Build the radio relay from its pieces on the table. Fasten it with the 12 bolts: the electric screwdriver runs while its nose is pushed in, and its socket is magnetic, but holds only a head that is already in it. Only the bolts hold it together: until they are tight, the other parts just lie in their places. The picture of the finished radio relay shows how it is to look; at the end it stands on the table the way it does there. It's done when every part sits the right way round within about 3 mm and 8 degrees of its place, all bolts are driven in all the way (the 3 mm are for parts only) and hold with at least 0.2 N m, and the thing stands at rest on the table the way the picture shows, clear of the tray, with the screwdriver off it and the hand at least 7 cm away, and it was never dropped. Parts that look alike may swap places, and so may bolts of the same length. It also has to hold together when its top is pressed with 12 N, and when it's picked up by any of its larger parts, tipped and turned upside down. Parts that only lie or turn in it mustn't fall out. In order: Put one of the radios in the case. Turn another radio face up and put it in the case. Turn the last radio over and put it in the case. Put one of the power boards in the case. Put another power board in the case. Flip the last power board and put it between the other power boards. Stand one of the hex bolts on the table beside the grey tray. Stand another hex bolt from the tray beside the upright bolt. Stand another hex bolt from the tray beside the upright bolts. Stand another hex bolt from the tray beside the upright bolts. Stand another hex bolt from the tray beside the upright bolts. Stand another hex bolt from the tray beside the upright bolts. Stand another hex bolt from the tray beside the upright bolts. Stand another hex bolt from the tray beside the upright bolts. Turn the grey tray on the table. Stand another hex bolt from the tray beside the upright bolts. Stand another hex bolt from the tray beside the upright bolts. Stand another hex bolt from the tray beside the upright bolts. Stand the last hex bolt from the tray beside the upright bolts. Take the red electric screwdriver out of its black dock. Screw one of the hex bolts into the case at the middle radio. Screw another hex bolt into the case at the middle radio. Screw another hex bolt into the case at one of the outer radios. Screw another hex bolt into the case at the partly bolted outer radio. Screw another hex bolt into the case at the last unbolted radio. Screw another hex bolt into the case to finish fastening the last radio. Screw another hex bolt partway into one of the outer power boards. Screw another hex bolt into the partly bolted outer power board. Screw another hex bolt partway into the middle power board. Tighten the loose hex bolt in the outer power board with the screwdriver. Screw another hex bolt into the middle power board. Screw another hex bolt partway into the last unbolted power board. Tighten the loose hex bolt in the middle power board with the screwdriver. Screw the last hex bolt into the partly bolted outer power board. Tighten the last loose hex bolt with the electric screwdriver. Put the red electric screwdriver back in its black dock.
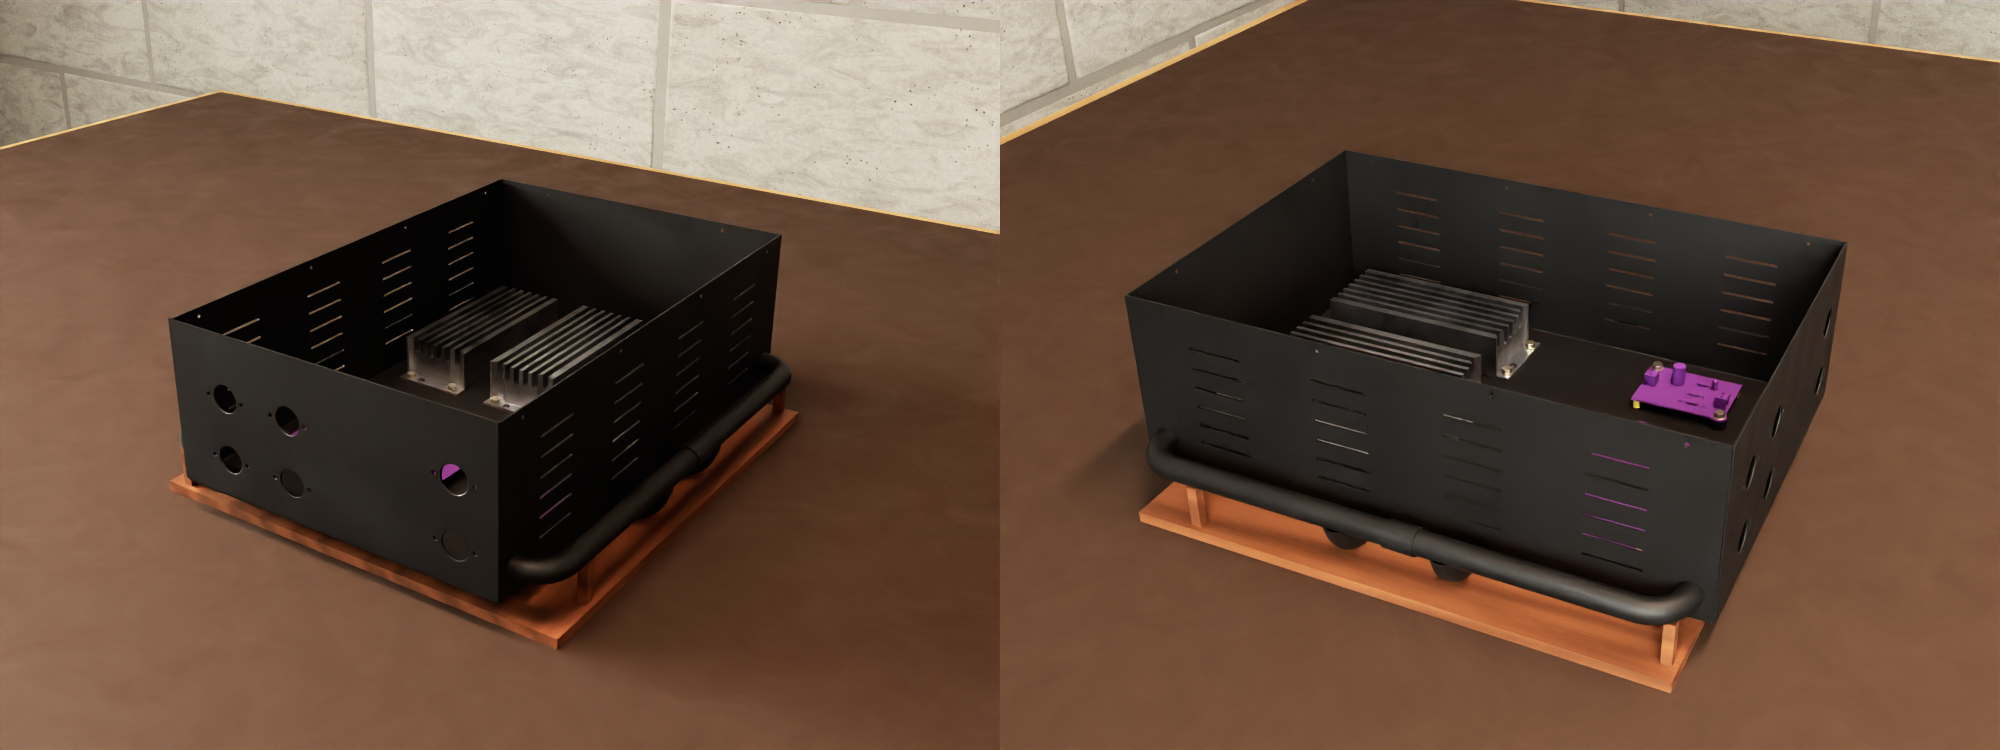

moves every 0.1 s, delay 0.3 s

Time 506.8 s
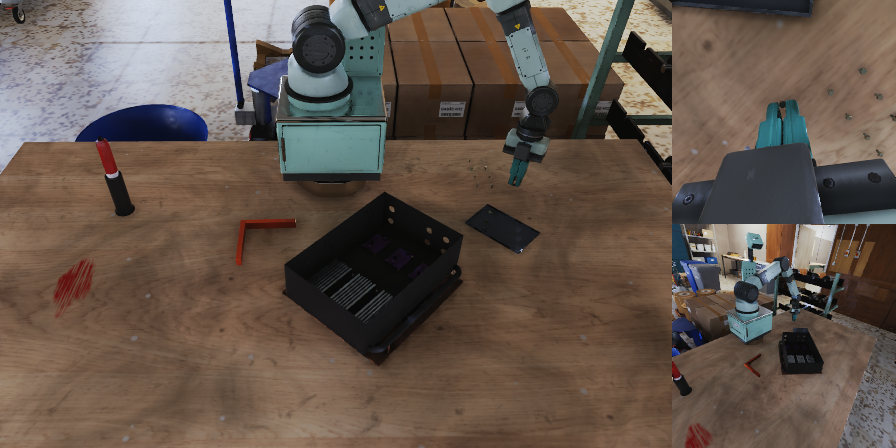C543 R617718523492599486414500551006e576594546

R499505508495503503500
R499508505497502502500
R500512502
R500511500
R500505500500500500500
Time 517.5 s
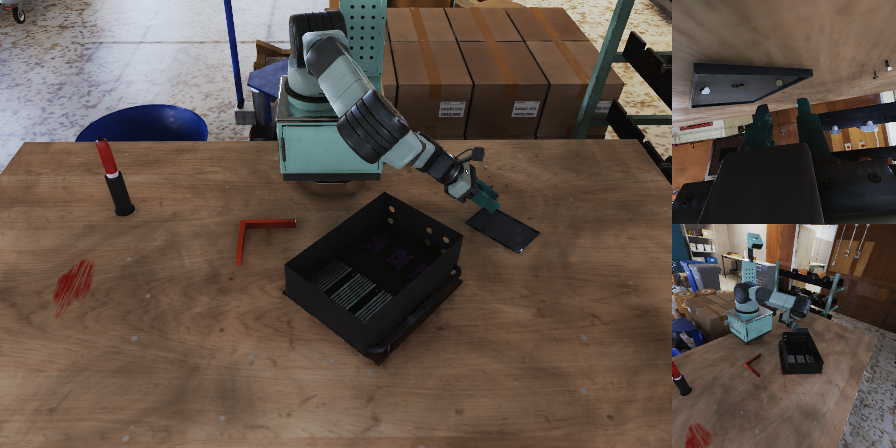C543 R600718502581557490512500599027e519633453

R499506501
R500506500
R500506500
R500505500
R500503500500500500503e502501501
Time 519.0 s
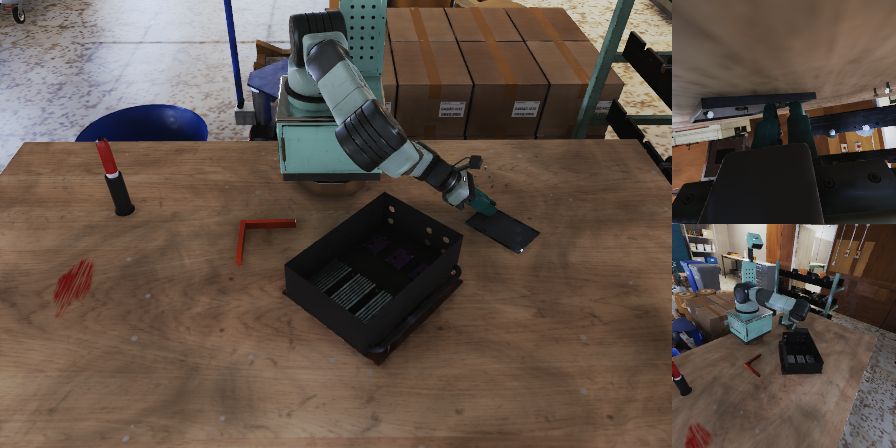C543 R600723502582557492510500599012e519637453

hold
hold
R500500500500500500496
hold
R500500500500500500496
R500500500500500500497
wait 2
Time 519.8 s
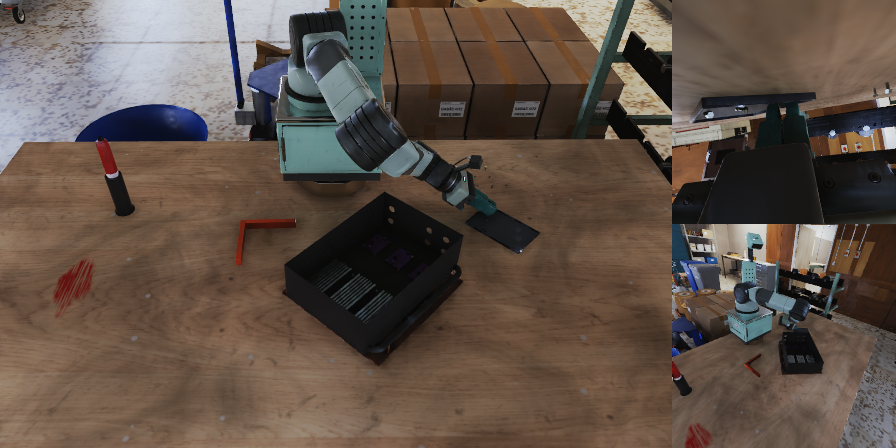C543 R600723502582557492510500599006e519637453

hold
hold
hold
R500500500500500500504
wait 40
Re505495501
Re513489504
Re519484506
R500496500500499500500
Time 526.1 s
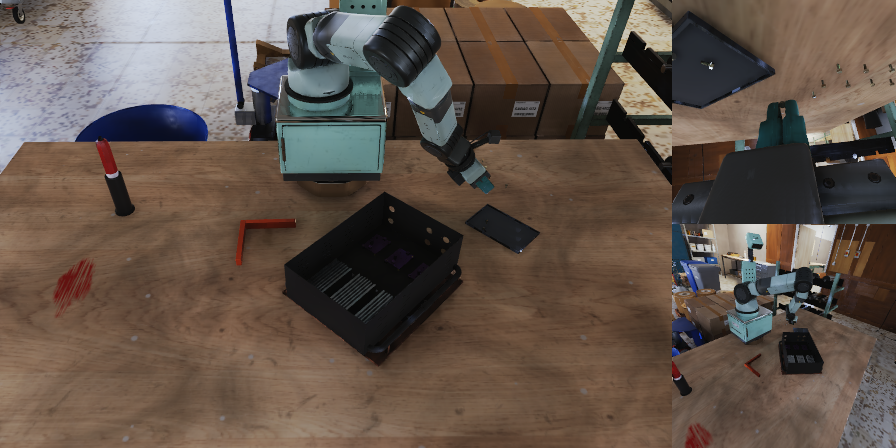C543 R596712511559577522464501593005e530601463

R499496512495484509500
R500496511494483508500
R502497511493483508500
R503498510493484507500
R503499511492483507500
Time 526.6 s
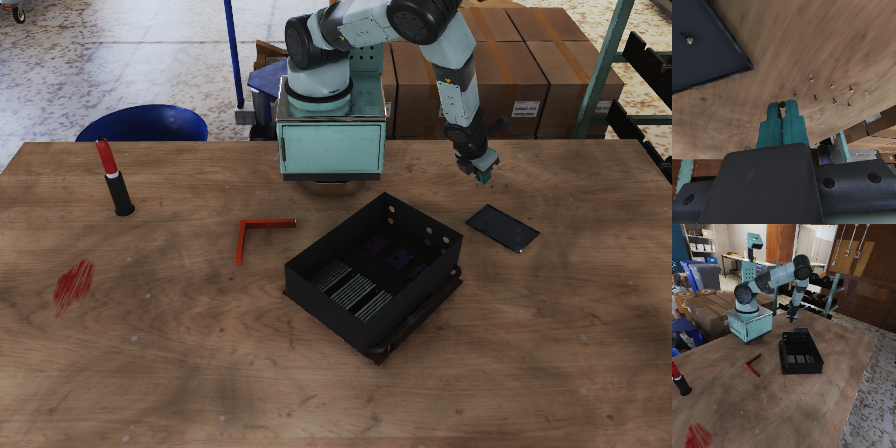C543 R595710517538587530438500579005e540588475

R503500510492483507500
R504500509492483506500
R503501509492484505500
R503501509491484505500
R504501510490483504500
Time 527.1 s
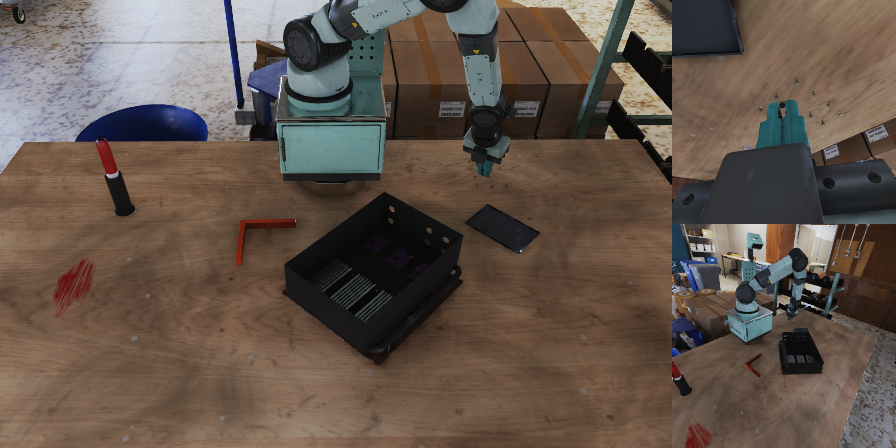C543 R596709522520594527419500559005e551580492

R505502510490483504500
R506503509490483503500e515500532
R508504509490483503500
R508504509490483502500
R509505511490483501500
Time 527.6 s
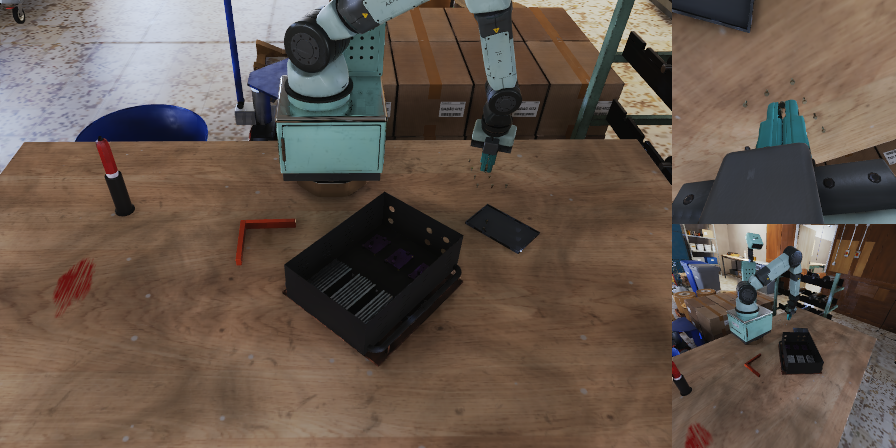C543 R599710527505599514405500530005e560578510

R509505510490484501500
R510506510490484500500
R511506510490483500500
R512507509490483499500
R511507509490483498500
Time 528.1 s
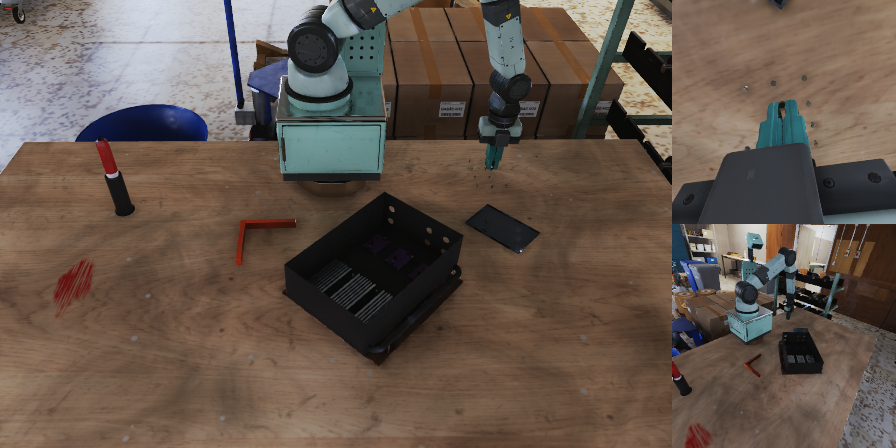C543 R603712532500600497400500501005e567580527

R511508509490484497500
R511507509490484497500
R510507508492486497500
R509507507493488498500
R508508505494490498500
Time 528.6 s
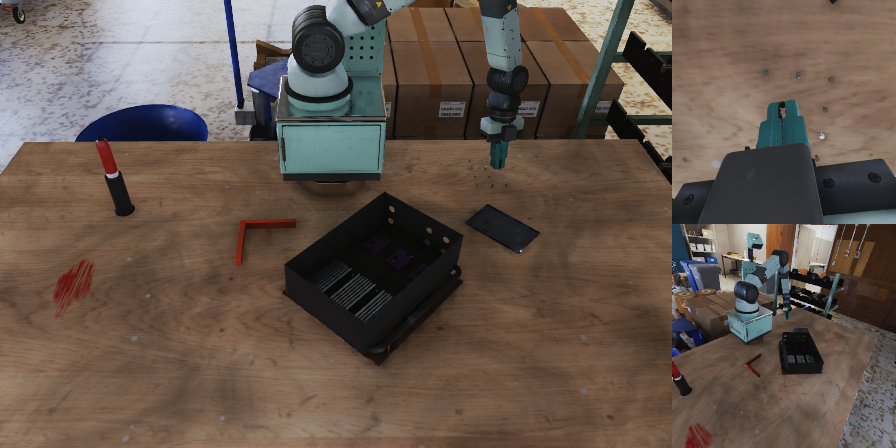C543 R609716537506598480404500471005e571584546

R506508504495492498500
R503510503497494498500e502510515
R501513502
R500513501499499499500e505511503
hold
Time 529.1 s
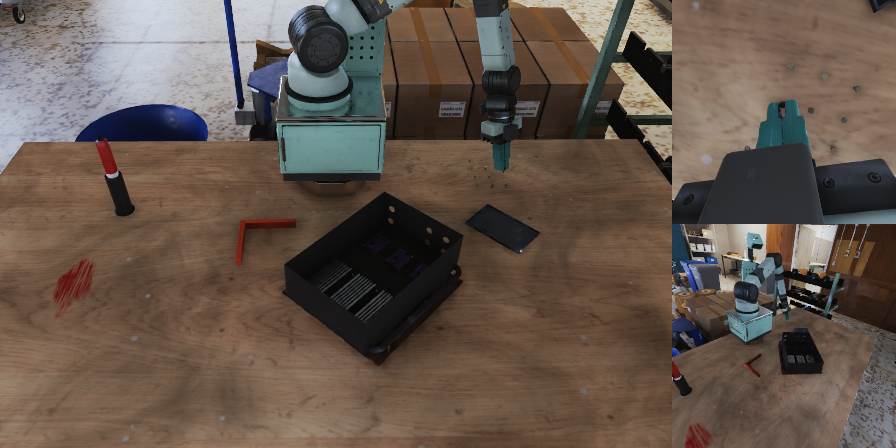C543 R613720539514595472411500454005e571589561

R500502500
hold
hold
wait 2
R500501500
R500502500
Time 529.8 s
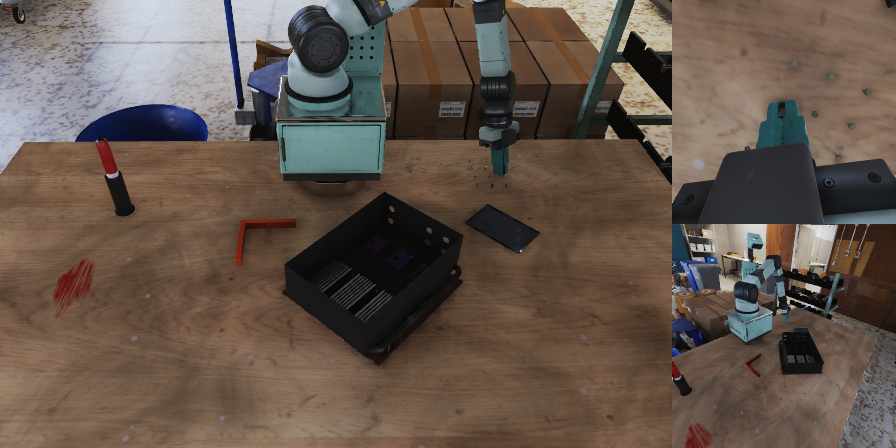C543 R613724540516594471412500452005e573593563

R500503500
R500503500
hold
R500502500
R500503500
R500503500
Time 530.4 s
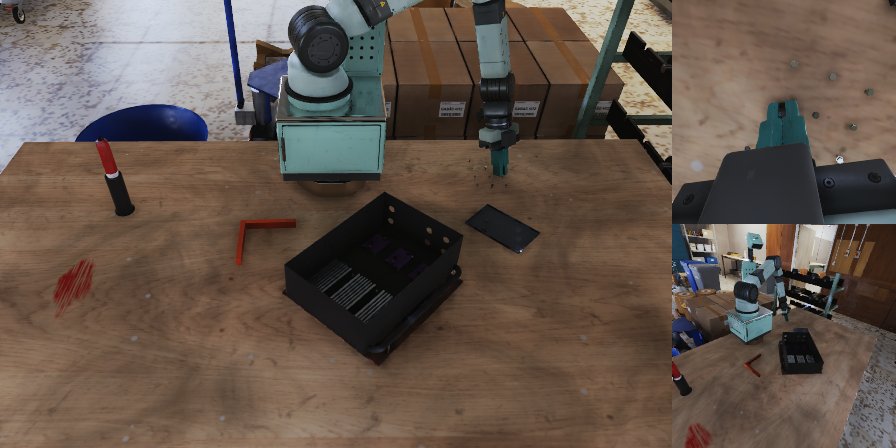C543 R613725540516594471412500452005e573594563

R500500500
hold
hold
hold
hold
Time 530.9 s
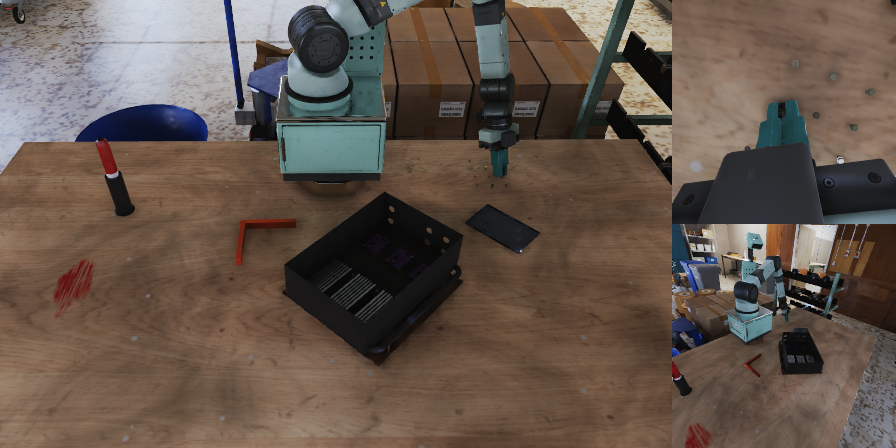C543 R613725540516594471412500452005e573594564

hold
hold
R500500500500500500514
R500500500500500500509
hold
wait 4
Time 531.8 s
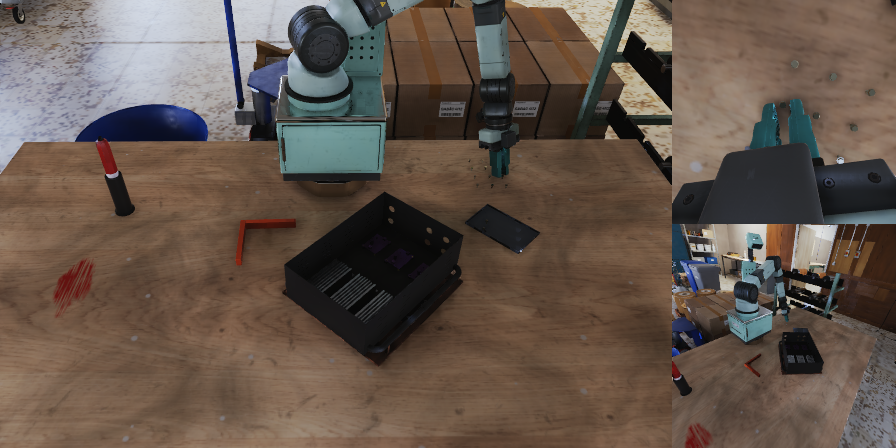C543 R613725540516594471412500452014e573594563

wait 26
R500496500
R500489500501499500500
R500485499501498501500
R500487497502496501500
R498492495503494502500
R496495494504491503500
R495497493505489504504
R495498491506487505500
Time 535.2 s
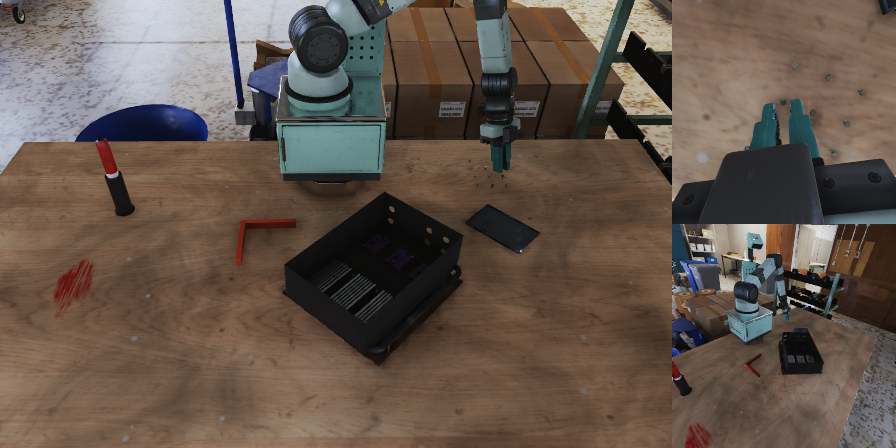C543 R613720539516595473414500450014e572589560

R493499489507485506500
R493499487507483506500
R493499488507483507500
R493500488506483507500
R493500487506483508500
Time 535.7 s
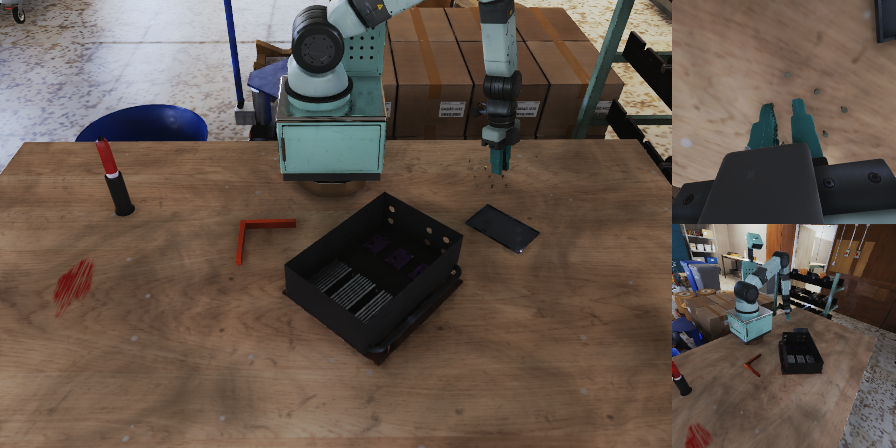C543 R610719535513598485426499433018e572586541

R494500488506482508500
R494499488505483508500
R493500487505482509500
R494500487504483509504
R494500486503483510500
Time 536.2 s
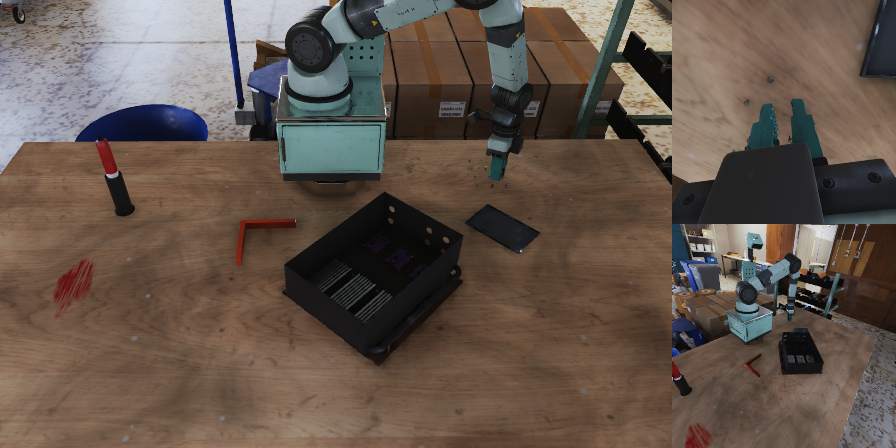C543 R607718529503600498450500414018e569589513

R494500488502483510500
R494500487502482510500
R495500487502482509500
R495500486501483509500
R495500487500483510500
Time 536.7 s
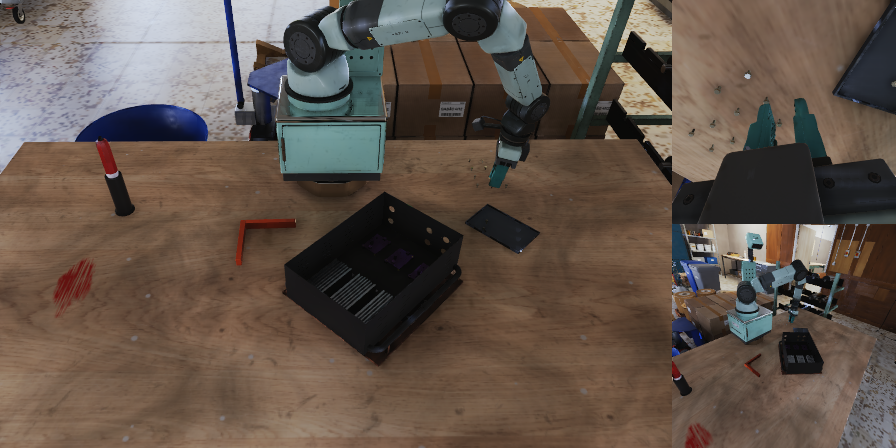C543 R604718522486599503478500402022e566597498

R495500487499482510500e505514499
R496500487499482510500
R496500487498483510500
R496500487497483509500
R495500487497483509500
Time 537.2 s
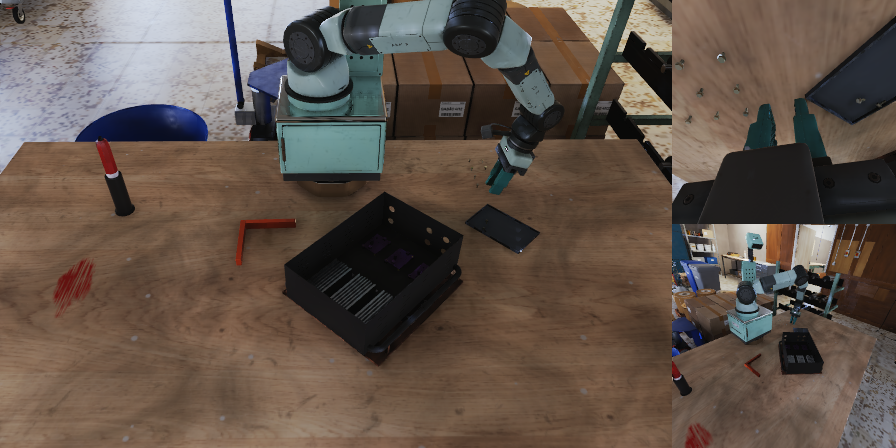C543 R601718516470595497509500400022e567604495

R495500486496482509505
R496500487496482509500
R497500487495483508500
R496500488495483508497
R496500488494483508500
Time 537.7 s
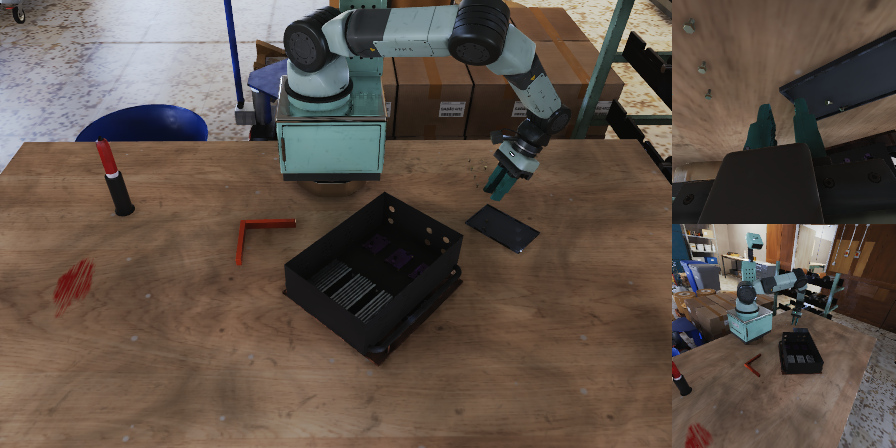C543 R599718509457588482539500408025e570608498

R496500488494482508500
R497500488493483507500
R497500489493483507500
R496500489492482507500e505503511
R496500489492483506500
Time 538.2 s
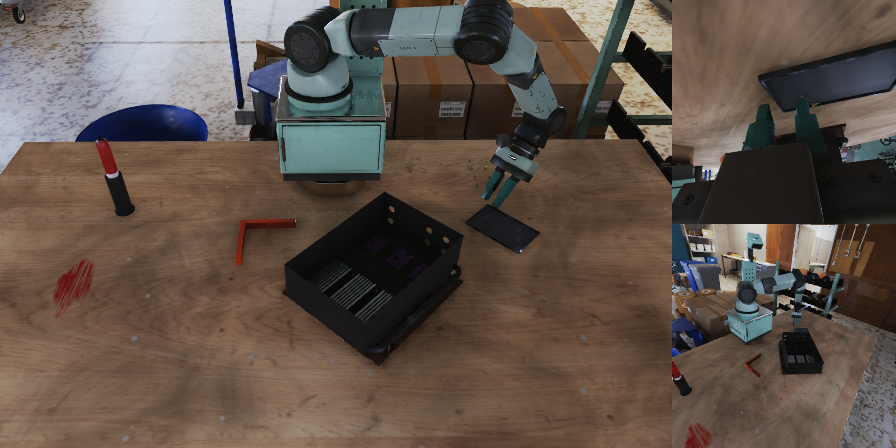C543 R597718502454579460565500424024e574611504

R496500490492483505503
R497500490492483504500
R498500491493485504500
R498500492493487503500
R497500494494490502500
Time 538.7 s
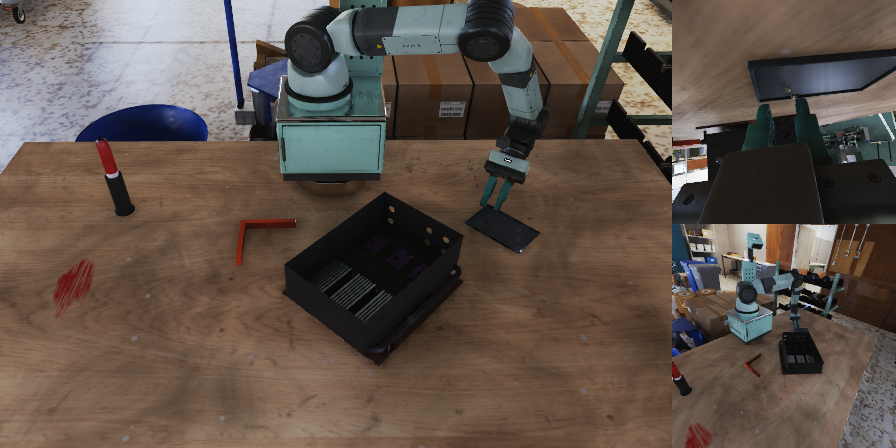C543 R595718497461568437585500447027e577612510

R497500495496492501500
R499500497497495501500
R500500498
hold
hold
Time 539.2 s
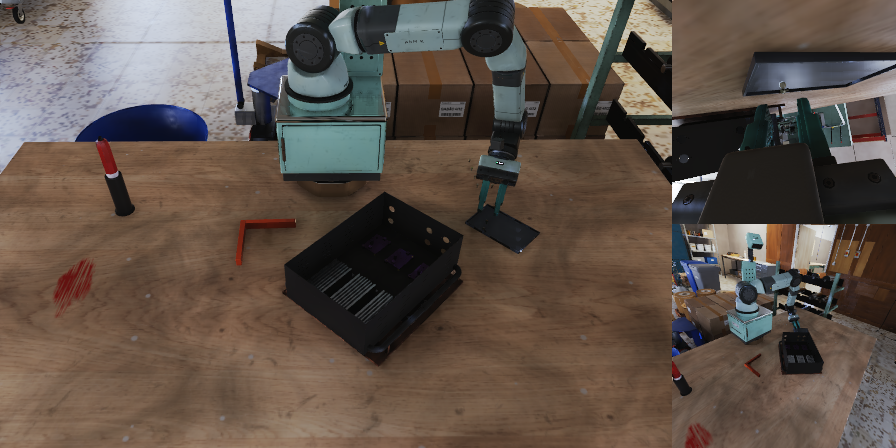C543 R594718493472559424594500466027e578612515

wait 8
R500501500500499500493
R501503499
R502505499500499500500
R502505499500499500500
R500506500500499500493
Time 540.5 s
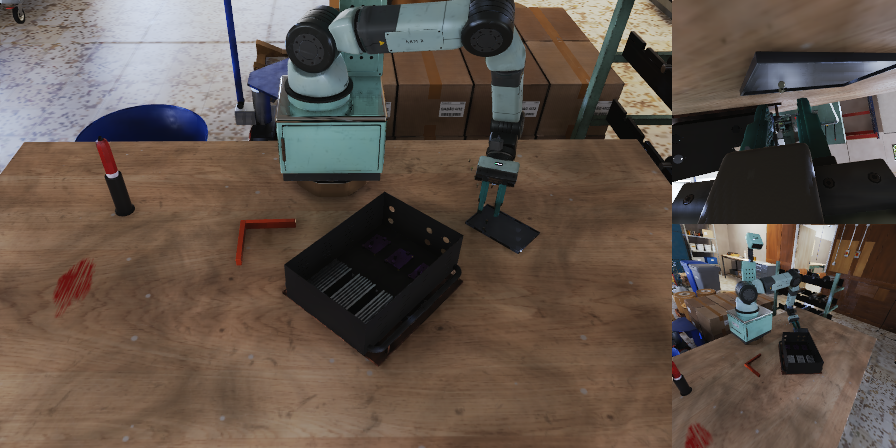C543 R594718492475557422595500469027e579612516

R500506500
R500505500
R500504500
R500504500
R500503500
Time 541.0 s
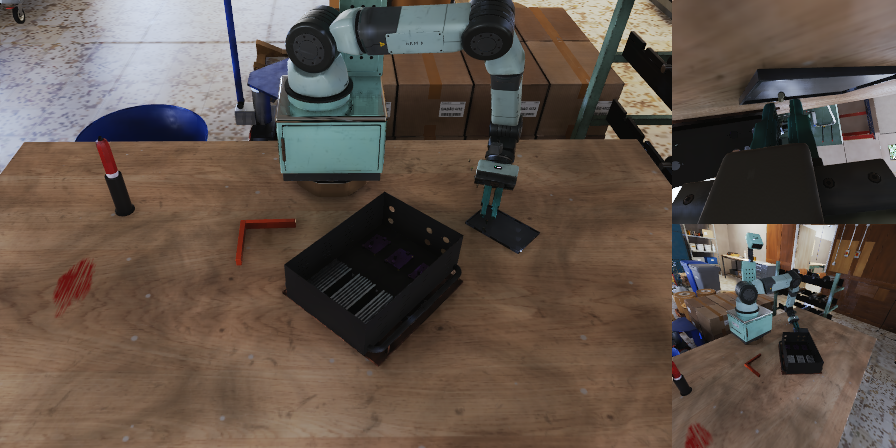C543 R594721492476557422596500471013e579614516

R500503500500500500503
hold
R500502500
R500502500500500500496
R500500500
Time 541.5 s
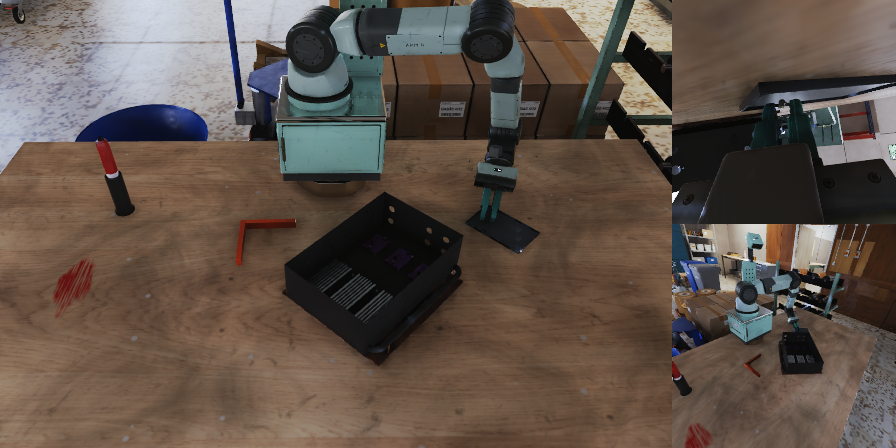C543 R594723492476557422596500470013e580616516

hold
hold
hold
hold
hold
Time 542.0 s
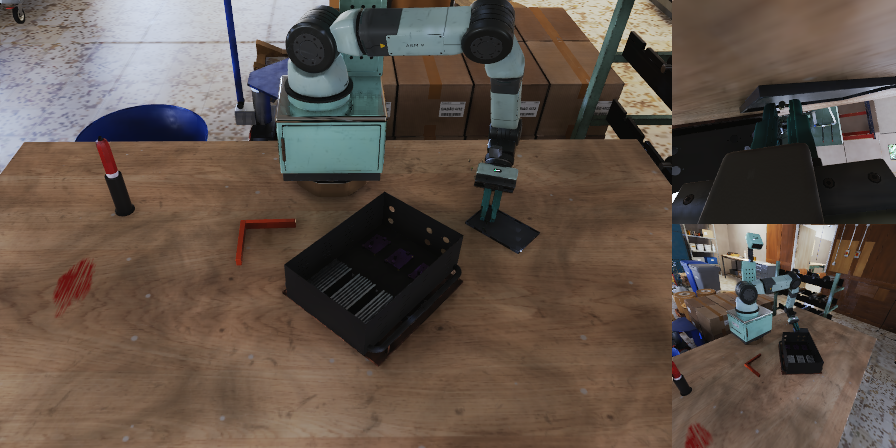C543 R594723492476557422596500470012e580616517

hold
hold
R500500500500500500496
hold
R500500500500500500496
R500500500500500500497
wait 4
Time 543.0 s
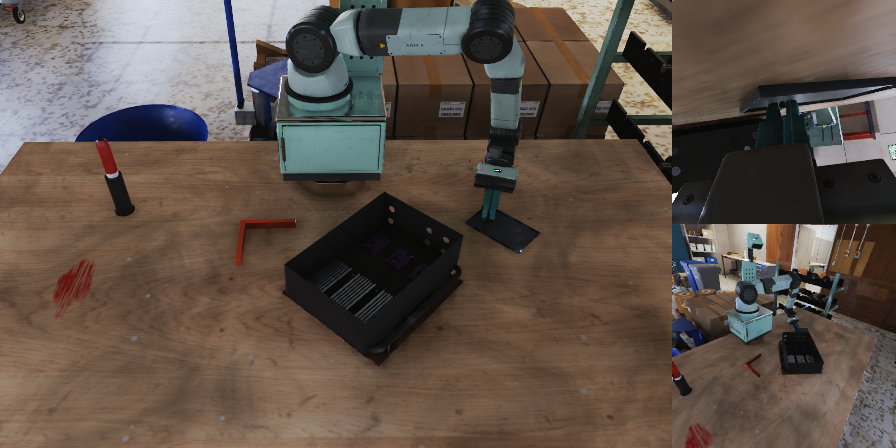C543 R594723492476557422596500470006e580616516

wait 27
R500499500
R500495500
R500490501
R501489504502500499500
R502491506505501498500
R503494510507501498500
R505496513509501497500
R507497518512502496500
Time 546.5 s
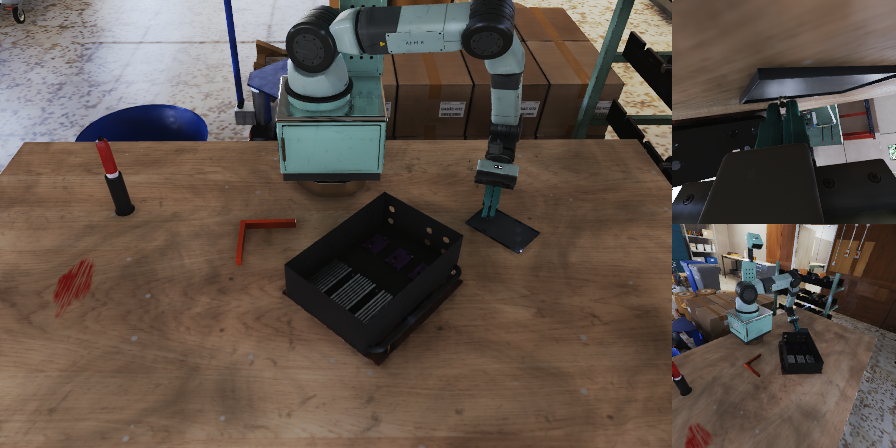C543 R595720493476558422596500471006e579613516

R508498521514503495500
R509499524516502495500
R510500527518502494500
R510500527519503493500
R510500528519503493500
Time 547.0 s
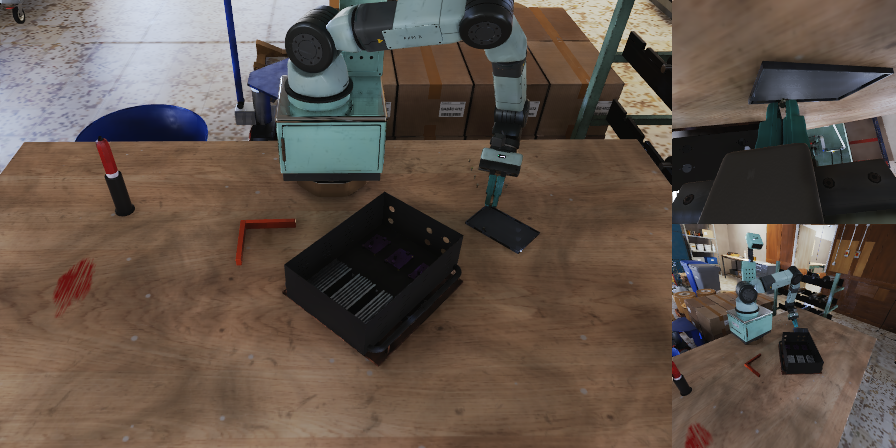C543 R597718500478572434595499468006e576606512

R510500527518502493500
R510501527518502493500e489497479
R509501527518503493500
R509500528519503493500
R510500528519502492500
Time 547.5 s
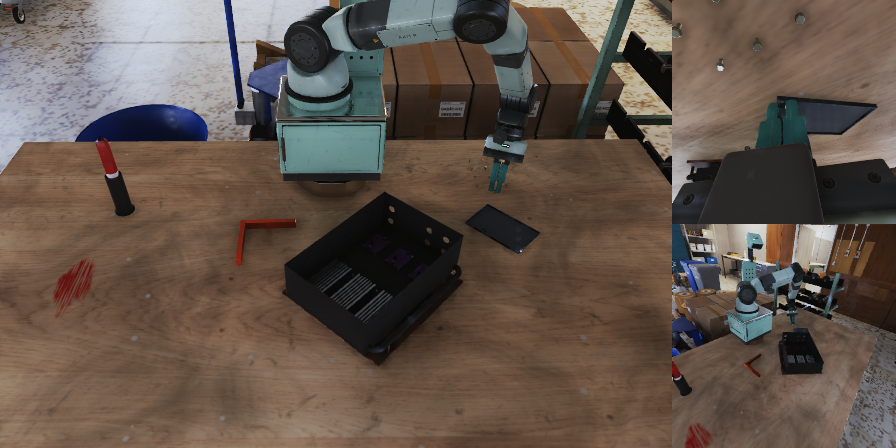C543 R602718514486591462593499464006e571600505

R510500527519502492500
R510501527518502492500
R510501527518503492500
R509501525517503492500
R508502523515502493500
